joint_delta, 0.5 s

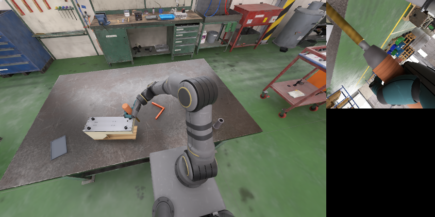R joints 1 26 19 107 62 82 134, 366 296 1071, 14 97 -20, -97 9 -24, 0, tips 30 55 86, 17 30 60, 5 29 59. Torso joints 586. Base. Camera 12 145 1549, 58 -12 -81, -20 -98 0

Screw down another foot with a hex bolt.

R455514523480525448527500t498503498i501508485m500510488
